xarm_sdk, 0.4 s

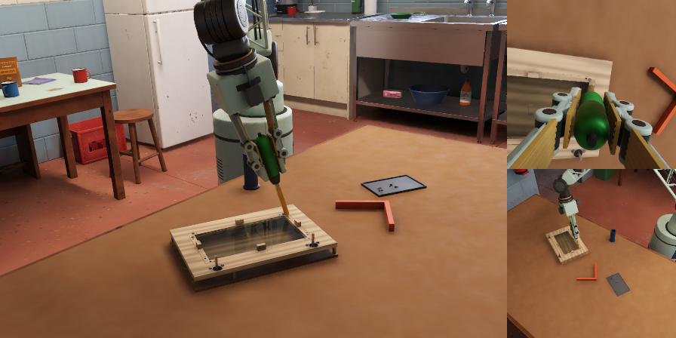R -189 -756 167, 28 6 -96, 96 5 28, 31. Base. Camera -535 -1809 574, 26 90 -35, 95 -30 -5
arm.set_servo_cartesian([-188.8, -755.9, 167.2, 163.8, -2.7, 93.9])
arm.set_gripper_position(151)
base.move(0.0, 0.0, 0.0)

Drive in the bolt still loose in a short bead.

arm.set_servo_cartesian([-185.3, -755.8, 167.1, 164.7, -2.9, 93.9])
arm.set_gripper_position(96)
